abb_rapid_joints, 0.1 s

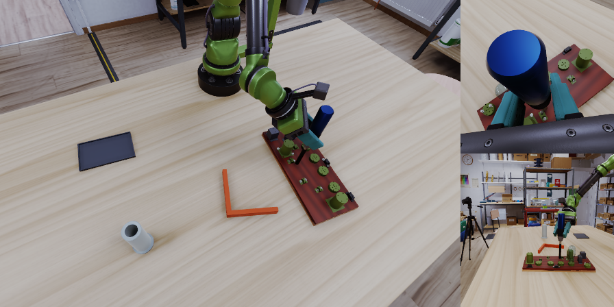R joints 13 19 -8 119 57 61 38, 437 10 146, 47 60 -65, 79 -62 1, 37. Camera 622 -380 588, -45 34 -83, 52 85 7
MoveAbsJ [12.5,19.2,-8.2,119.1,56.5,60.6,37.9], vmax, fine, tool0;
g_MoveTo 36.5;

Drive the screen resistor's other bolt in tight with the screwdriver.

MoveAbsJ [12.7,19.0,-8.2,119.6,56.7,60.6,37.4], vmax, fine, tool0;
g_MoveTo 0.6;
